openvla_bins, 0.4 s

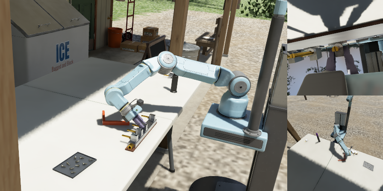R -8 141 1502, 68 73 -2, 36 -30 88, 19. Base. Camera 720, 9 -93 -36

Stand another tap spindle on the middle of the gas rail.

128 128 128 128 128 128 122 128 128 128
